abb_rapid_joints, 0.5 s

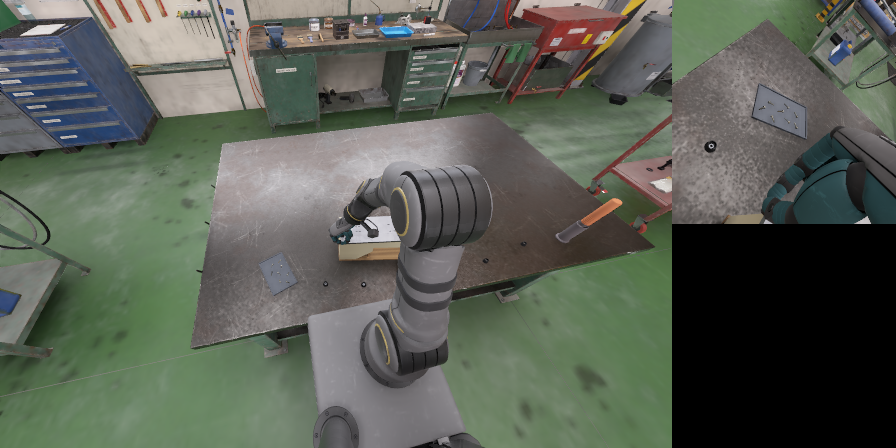R joints -2 13 -6 126 39 45 -114, 379 46 936, -3 -20 -98, 17 96 -20, 0, tips 14 34 102, 14 44 103, 6 38 52. Torso joints 588. Base. Camera 11 144 1551, 58 -12 -80, -20 -98 0
MoveAbsJ [-1.7,13.4,-5.9,126.1,39.1,44.7,-113.5], vmax, fine, tool0;
g_MoveTo 0.0;
Set_thumb [13.5,33.9,102.2];
Set_index [14.3,44.0,103.3];
Set_middle [5.8,38.0,52.5];
Set_torso [587.5];
Set_base [0.0,0.0,0.0];

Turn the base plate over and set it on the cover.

MoveAbsJ [7.8,20.6,-4.7,126.9,55.4,49.2,-135.1], vmax, fine, tool0;
Set_thumb [13.5,38.4,101.3];
Set_index [15.2,38.5,101.4];
Set_middle [5.7,37.6,52.7];
Set_base [0.0,0.2,0.0];
